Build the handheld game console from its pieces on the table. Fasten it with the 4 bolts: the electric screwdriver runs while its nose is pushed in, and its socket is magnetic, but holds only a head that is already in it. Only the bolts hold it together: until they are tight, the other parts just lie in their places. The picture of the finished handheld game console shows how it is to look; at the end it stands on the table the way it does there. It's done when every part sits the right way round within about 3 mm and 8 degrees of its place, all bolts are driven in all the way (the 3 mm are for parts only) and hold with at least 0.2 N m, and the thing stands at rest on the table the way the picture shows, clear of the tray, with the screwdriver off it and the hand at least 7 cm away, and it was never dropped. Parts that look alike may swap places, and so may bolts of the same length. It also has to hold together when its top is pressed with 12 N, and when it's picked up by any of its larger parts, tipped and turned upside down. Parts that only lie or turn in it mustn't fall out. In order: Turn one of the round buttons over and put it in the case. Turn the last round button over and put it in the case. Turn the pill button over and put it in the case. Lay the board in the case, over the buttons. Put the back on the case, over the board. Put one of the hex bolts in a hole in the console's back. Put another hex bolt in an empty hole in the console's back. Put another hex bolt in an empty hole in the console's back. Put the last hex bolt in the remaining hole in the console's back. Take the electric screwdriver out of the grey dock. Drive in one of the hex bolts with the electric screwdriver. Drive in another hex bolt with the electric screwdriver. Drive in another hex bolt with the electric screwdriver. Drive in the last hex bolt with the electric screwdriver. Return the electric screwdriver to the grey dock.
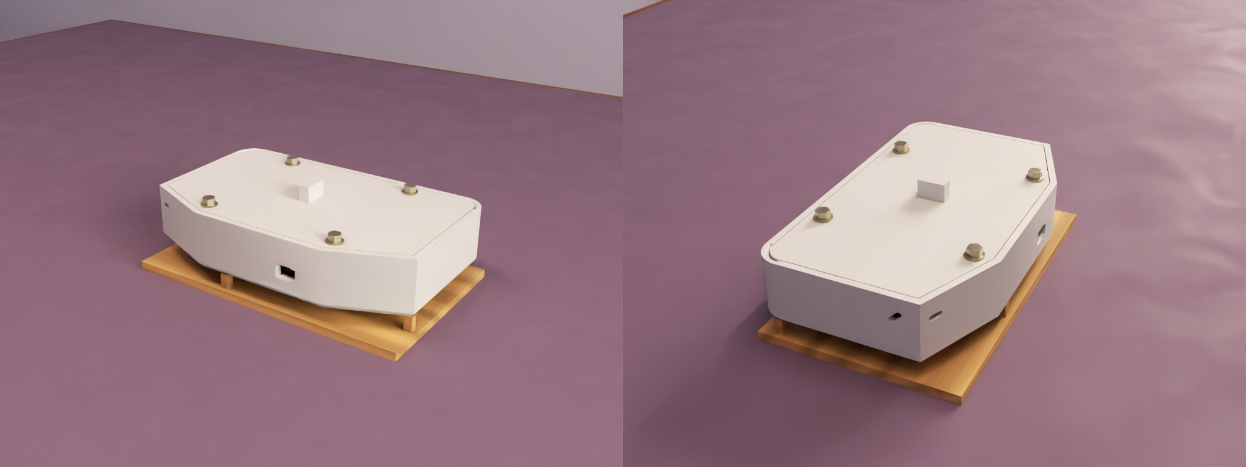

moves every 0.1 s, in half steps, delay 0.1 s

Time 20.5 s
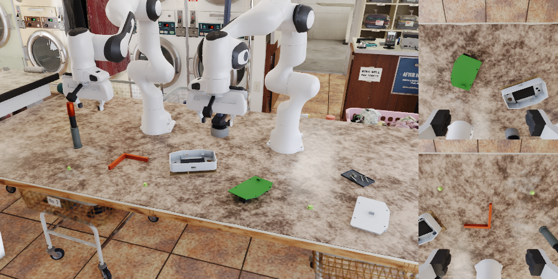C527 R385622569500600500405500531080e421540679 L506618520500600500405500532080e578544614

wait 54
R498502501500500500460 L500496500
R492514507500504500460 L500482500
R479528514500508500460 L503466501
R464544524500514500462 L512466498500498500500
R451554530500518500500 L525484493500494500500
R443568536500520500500 L540524488500492500500
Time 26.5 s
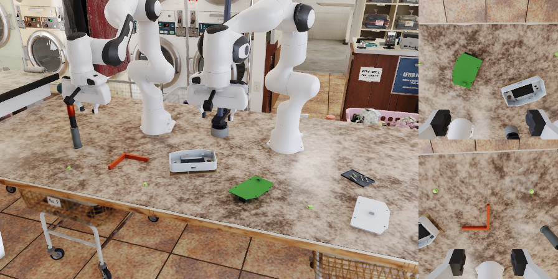C527 R380629572500600500408499539040e419540679 L508613520500600499405500531080e580543615

R437576538500522500500 L551558484500490500500
R431584538500524500500 L561580480502488499500
R430586536498524501500 L563582480500486500500
R431584533498524501500 L565584479500486500500
R434582530500524500500 L565584481500488500500
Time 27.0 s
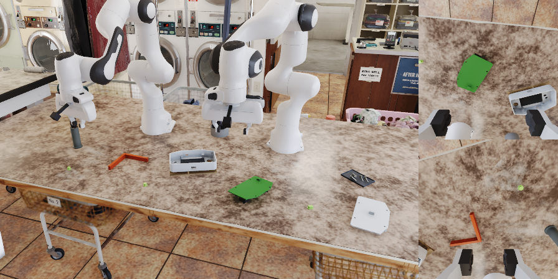C527 R362650582500600500418500557032e413543672 L522629515500600500402500521080e582543613

R434580530501524502500 L565586481500488500500
R437580531501522502500 L563582480498488501500
R447576530498520501500 L556576480498488501500
R461572522498514501500 L547566483500490500500
R475568513501510502500 L533550490500492500500
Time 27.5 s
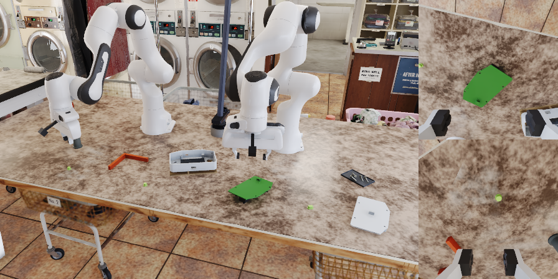C527 R346671590501600500431500572032e404549661 L539651510500600500400500510080e582546606

R488566507 L520532497
R494554502 L510514498
R496540499498500501500
R497520499
hold
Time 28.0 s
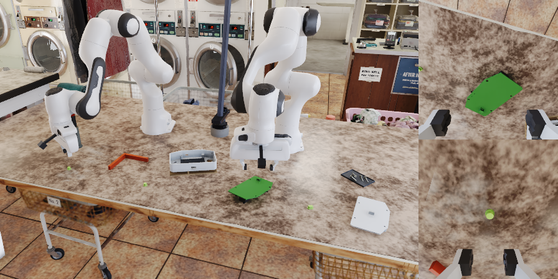C527 R344685591500600501433500575032e399554655 L542657509500600500400500508080e581547605

L500500500
hold
hold
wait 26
R500504500502500499503
R500514500504500494500
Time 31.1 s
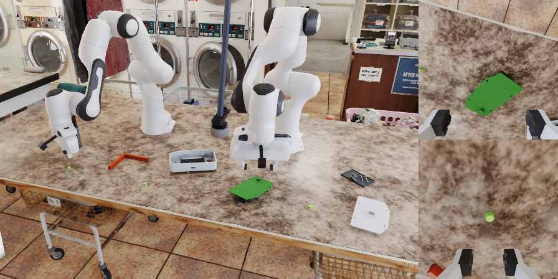C527 R344686591500600501433500574032e399555654 L542657509500600500400500507080e582547605

R497528499509500488500
R494542500514500484497
R494550500517500481500
R494544502514500484500
R496532499509500490500
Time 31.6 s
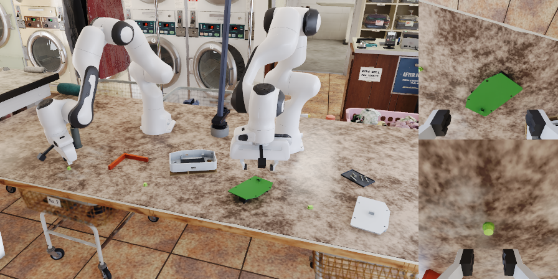C527 R342695591512599511433500574030e394561649 L542657509500600500400500508080e582547605

R499522498
R500518500501500497500
R500516500
R500514500
hold
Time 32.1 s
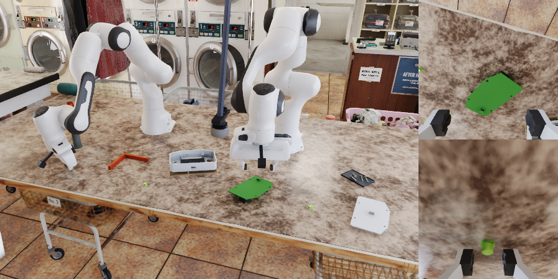C527 R342701591516598514433500574030e391566645 L542657509500600500400500507080e582547605

R500504500
hold
R500500500
hold
hold
hold
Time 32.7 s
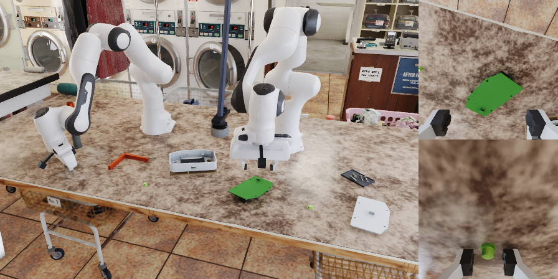C527 R342701591516598514433500574030e390567645 L542657509500600500400500508080e582547605

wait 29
R500498500
R500498500500500500493
hold
hold
R500500500500500500493
hold
R500500500500500500494
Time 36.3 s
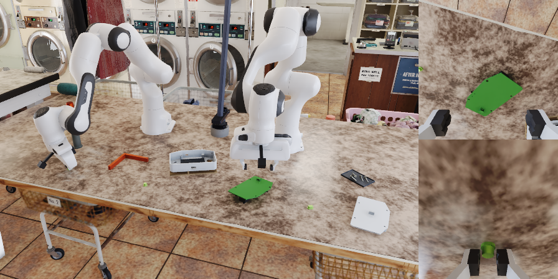C527 R342701591516598514433500574016e391567645 L542657509500600500400500507080e582547605

hold
R500500500500500500496
hold
R500500500500500500496
R500492500 L495498504501498502493
R501476502 L486492509503496508500
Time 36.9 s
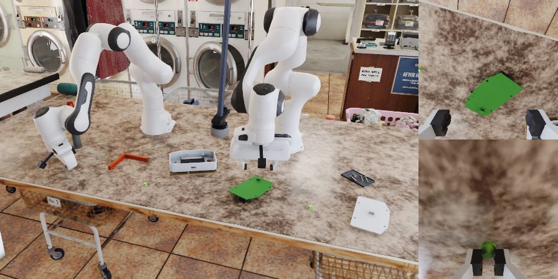C527 R342701591516598514433500574011e391567645 L542657509500600500400500507080e582547605

R504458501 L472486516506494517493
R510450498499502496500 L458480524509492524500
R526452495497504491500 L443478531513490531493
R549456493494506483500 L431472540516486539500
R572460489491506476500 L424472549520484544493
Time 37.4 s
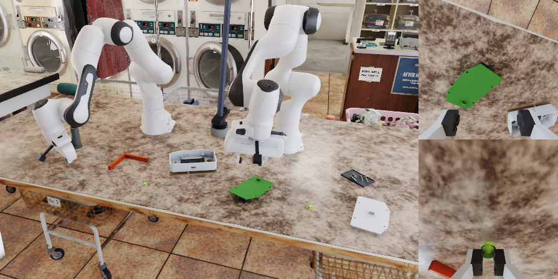C527 R346690590520597511435505576011e394559651 L532652515479598507402479499061e583545608

R590462485487508469500 L418472555523484547500
R600462483487510464500 L418476557526486548493
R604458482486510462500 L425480559526486548500
R607458483486510460500 L431486561527486546493
R603458486486510460500 L434486564530488547500
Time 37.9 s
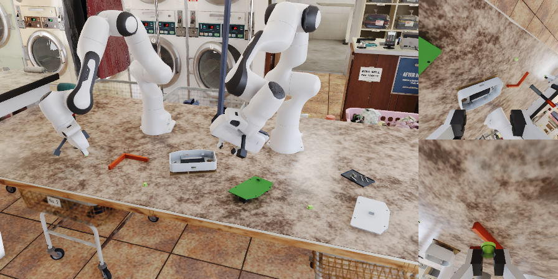C527 R371680586547588498446531579011e399552659 L511646530439577520421443477040e583544612

R602458487488510462500 L433492569532490548492
R603458484488508462500 L437498567531490546500
R605460484488508462500 L437504572533492545500
R603458484488508460500 L440502577534494547500
R600456483490508459500 L444502575534496547500
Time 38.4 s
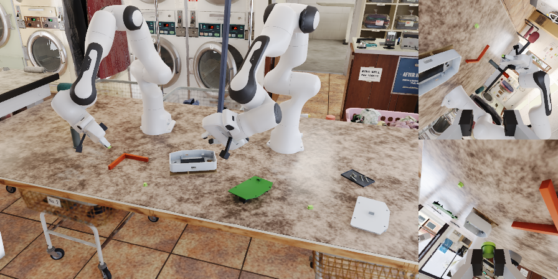C527 R399669582573566484468554578011e404548663 L494645548413538530452427452032e581545610

R600454481490506461500 L448502568530496542500
R601454480490506461500 L451506558525498534500
R603454480490506461500 L453504547519500523500
R604456482490506459500 L452504538512502515500
R605456485490506459500 L449502531507502508500
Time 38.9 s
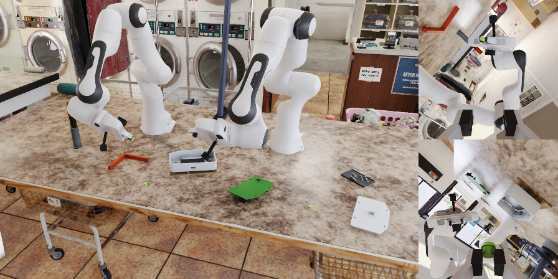C527 R423658578589539475491567574011e407547664 L482645562405505532474428435032e577549604

R602458489490506461500 L451502524
R596462489492504465500 L461498516
R583470489494502470500 L475500513
R570480488496502478500
R557488486497502486500 L498500501
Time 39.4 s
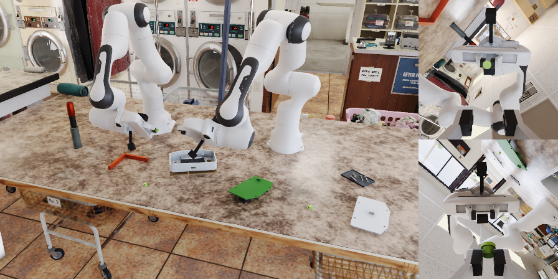C527 R450647574595505469518571568011e410548660 L470646569406500533476429433032e573551602

R543494489
R527500492499500498500
R513502495
hold
hold
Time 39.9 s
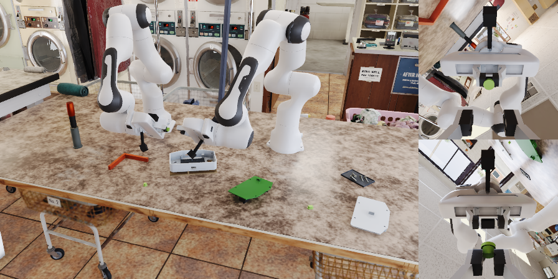C527 R458646572595500469522571567011e411549659 L470646569406501533476429433032e573551602

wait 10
L498500501
L485500505500498500500
L470500511500496500500
L463500515500496500500
L465500515499494498500
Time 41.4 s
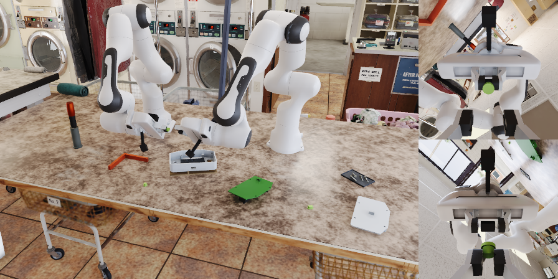C527 R458646572595500469522571567011e411549659 L466645570405500531478429433032e571551602

L474500509
L481500505
L485500501
L487500505
hold
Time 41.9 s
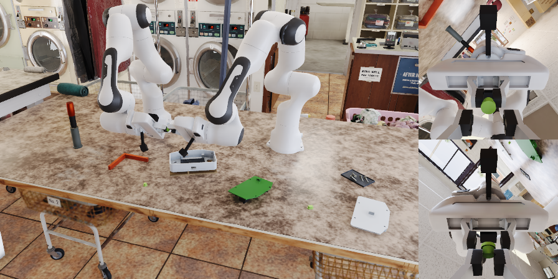C527 R458646572595500469522571567011e411549659 L461646572404501529478429433032e569552602

hold
hold
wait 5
L497500499
L496500499500500500493
hold
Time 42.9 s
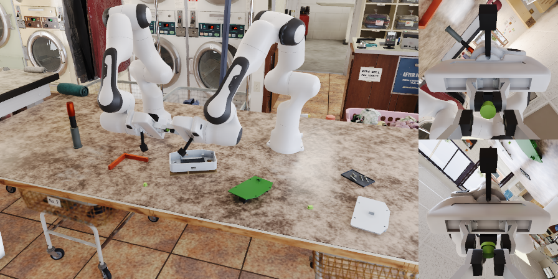C527 R458646572595500469522571567011e411549659 L459646572404501529478429433031e569552602

L500498500500500500493
L500500500500500500493
L500500500
L500500500500500500493
hold
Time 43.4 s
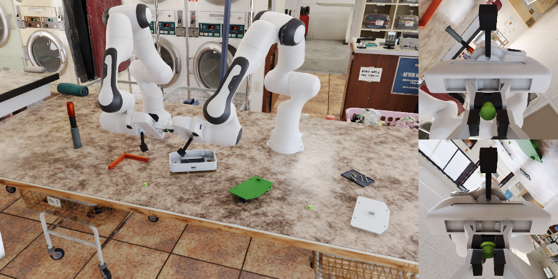C527 R458646572595500469522571567011e411549659 L459646572404501529478429433015e569552602

hold
R500500500
L500500500500500500494
L500500500500500500504
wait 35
R500500500500500500515
R500500500500500500511
hold
hold
R498500501 L502500499
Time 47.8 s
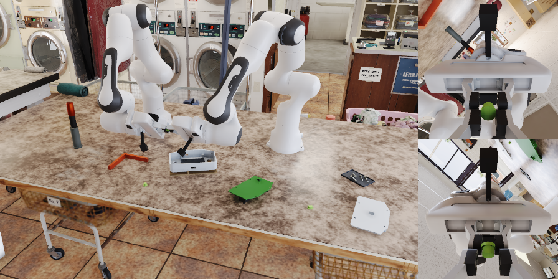C527 R458646572595500469522571567022e411549659 L459646572404501529478429433015e569552602

R487500505 L511500496
R473500508 L523500494498500501500
R464500511 L530502494494500500500
R459502515 L528506496487500498500
R447502517501500504500 L516510503473502495500
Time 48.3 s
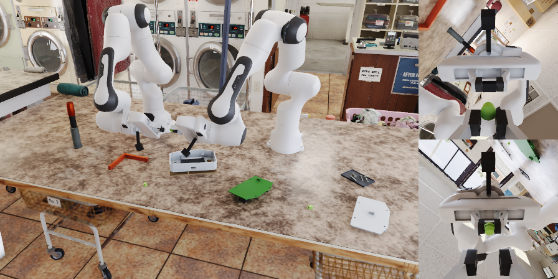C527 R452646574595500469522571567022e410548660 L464646571404503529479427435015e570551603

R433504516502500510500 L504514511458504490500
R427508503499498528500 L497518520447508487500
R426516488502496548500 L497520522440510486500
R431516478505496560500 L496522525437514484500
R431516474504494564500 L496522525437516484500
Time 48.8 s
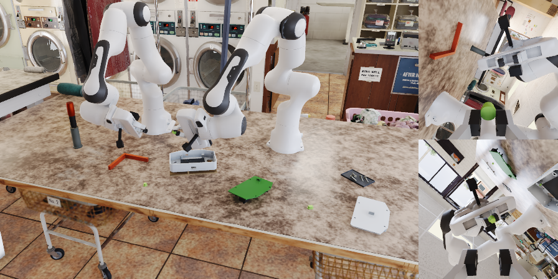C527 R433649574591530471499572569022e411545666 L465651575408527529466408481015e571548610

R433514473505492566500 L495524523440518486500
R432512471505492566500 L495524521441522485500
R431510474507490566500 L495522521441526483500
R427508475509488565500 L495522523443528482500
R428508477509486565500 L496522525445532484500
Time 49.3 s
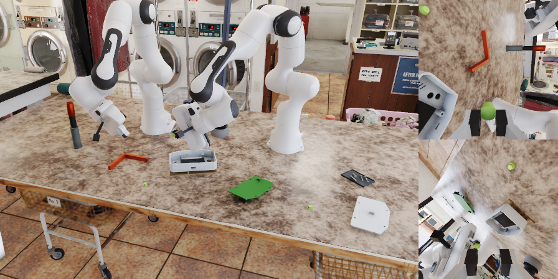C527 R414652568561577481454554570022e415544669 L464657581420555526457419540015e568547616

R431512478509486565500 L498522524447536483500
R434514477510486562500 L497522522449538482500
R435514474512486557500 L497522520452540483500
R444512475512486551500 L499522520453542483500
R456508480509488542500 L501522521455544480500
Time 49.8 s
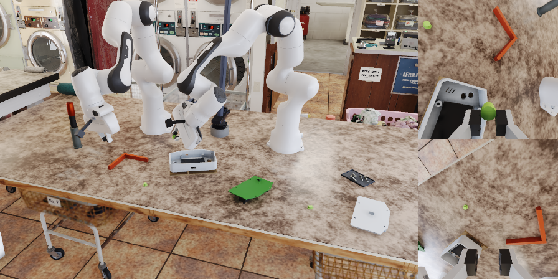C527 R396656562516599496426514566022e414546664 L464663587439576521472455585015e565547618

R471504485506492530500 L500522523459548481500
R480504490505496519500 L497522522461550480500
R492502495502498510500 L497522522465550479500
R497502497499498504500 L497522522467552478500
L499524522471552479500
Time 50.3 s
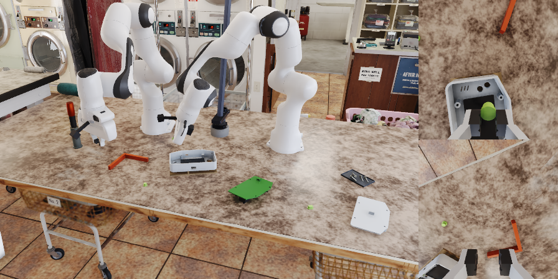C527 R391657560500600500422500563022e414547661 L463668592461591514507487599015e561548621

R502500499 L499528520476550481500
L497538516484538485500
L498546511490524489500
L500554506495514493500
L501554502
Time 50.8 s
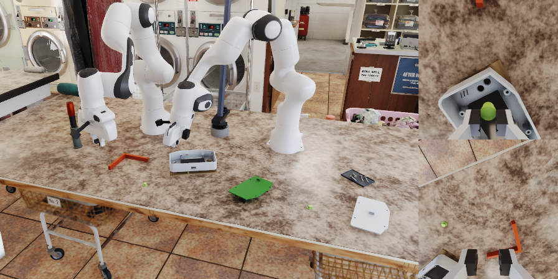C527 R391656560500600500422500562022e414547661 L463679596480598509541500591015e553553620

L500546500
L500534500
L500518500
hold
hold
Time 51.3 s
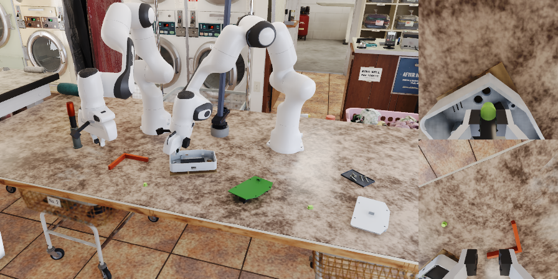C527 R391656560500600500422500562022e414547661 L463687596480597509541500591015e549557618

hold
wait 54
L501506497
L504516494498500501500
L504524492e487512498
L502526495
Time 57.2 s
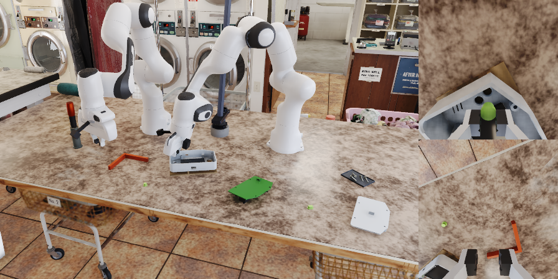C527 R391656560500600500422500562022e414547661 L463689595479597509541501591015e547559617

L501522497
L502520499
L500516500
L496514501501498502500
L494510502
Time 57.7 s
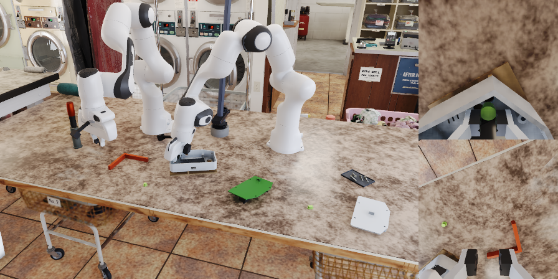C527 R391656560500600500422500562022e414547661 L463694595479597509541501591015e544562616

L498510501500500500500
L497506499
L498504501
L498504501
L500504500
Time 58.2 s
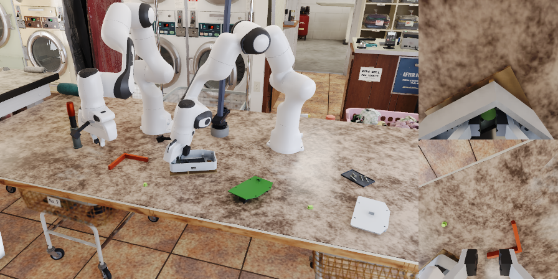C527 R391656560500600500422500562022e414547661 L462696595479597509541501591015e543563615

L502504499
L502504499
hold
L501506502
L501506502
L500506500
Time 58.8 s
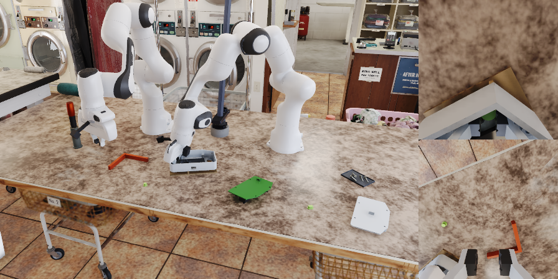C527 R391656560500600500422500562022e414547661 L462697595479597509541501591015e543563615

hold
L499504498
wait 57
L499504498498500501514
L499504498498500501504
hold
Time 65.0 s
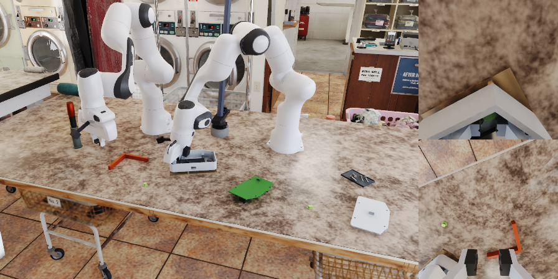C527 R391656560500600500422500562022e414547661 L463697595480597509541500591021e543563615

hold
R502502499500498500510 L501502502499500503500
R508504499500488500500 L501496502
R519508500500476500500 L501492502
R529510498500464500500 L502486499
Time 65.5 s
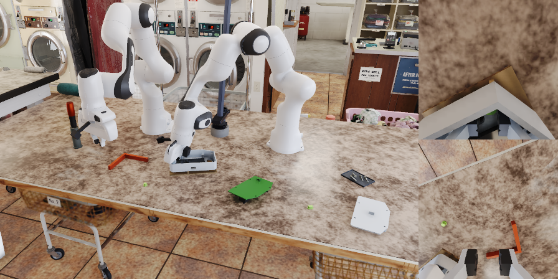C527 R392657560500600500418500557032e414547661 L463697595479597509541500591019e543563615

R539514497500454500500 L505480496
R545518496500444500500 L502472495
R550520497500438500500 L499460496
R550520497500436500500 L499448498
R548518498500436500500 L505440490499502498500
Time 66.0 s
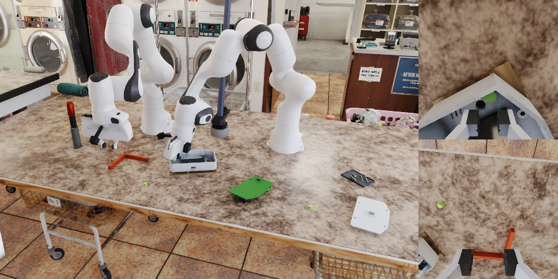C527 R404661559500600500401500512032e415548659 L463689595478597509541501591019e548558617

R549520499500436500500 L514444469497506499500
R551520499500436500500 L525452444497510497500
R553522500500438500500 L535456421496514495500
R553520500500438500500 L540458411496516495500
R553518500500436500500 L546464409495516498500
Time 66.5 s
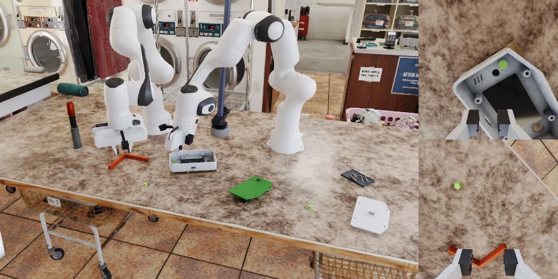C527 R417667559499600500412500453032e416549656 L469676581482598507549503587019e558551617

R551518499500436500500e493508488 L548470410494518496500
R549520501499436498500 L552472409496518495500
R547524500499440498500 L557470409496518495500
R545528496500446500500 L561468410496516495500
R537540497500458500500 L564470413494516496500
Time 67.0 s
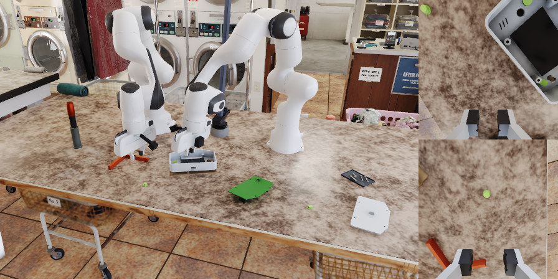C527 R429671559500600500448500414032e415551653 L482668560486599506562504579019e564549613

R523552498500474500500 L566474419496516495500
R511556500500488500500 L568476422496518495500
R502548499 L572474423496518495500
R502530499 L576476428496516495500
L580482433496516495500
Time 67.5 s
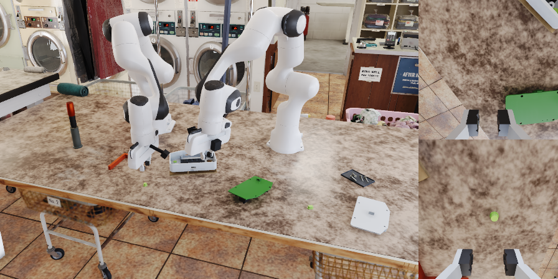C527 R435685558499600500469500405032e413558644 L502660536491600504575504566019e573547610

R500502500 L583486436496518495500
L586486439495518493500
L589486440495518493500e516498496
R500500500 L590490442496516495500
L585494446498516494500
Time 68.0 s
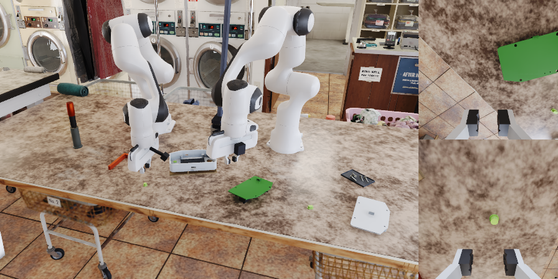C527 R435686558499600500469500405032e413558644 L524656519496600501586503552019e578546608

L576498451498514494500
L561500463499512496500
L546500475499508496500
L531498485
L515500495
